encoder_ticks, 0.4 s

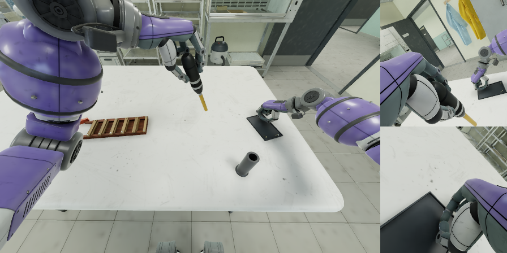R joints 81 54 -52 64 92 -50 -39, 617 -360 771, 3 2 -100, 83 56 4, 0, tips 18 39 106, 20 51 108, 7 44 64, -10 42 57. L joints 88 25 -26 124 66 -84 16, 478 -5 1089, 20 -39 -90, -53 73 -43, 22, tips 15 -25 125, 24 -62 125, 6 -61 126, -10 -43 56. Torso joints 360. Base. Head 0 50. Camera 184 0 1234, 64 0 -77, 0 -100 0
2973,2658,1453,2782,3097,1474,1603,0,18,39,106,20,51,108,7,44,64,-10,42,57,3045,2334,1755,3460,2802,1095,2229,22,15,-25,125,24,-62,125,6,-61,126,-10,-43,56,360,0,0,2048,2048,2617

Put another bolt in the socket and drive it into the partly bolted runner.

2987,2626,1487,2686,3192,1335,1335,0,18,43,104,20,46,105,7,45,62,-11,43,56,3045,2334,1756,3460,2803,1095,2228,7,16,-47,118,22,-53,122,6,-51,121,-10,-43,56,360,0,0,2048,2048,2617
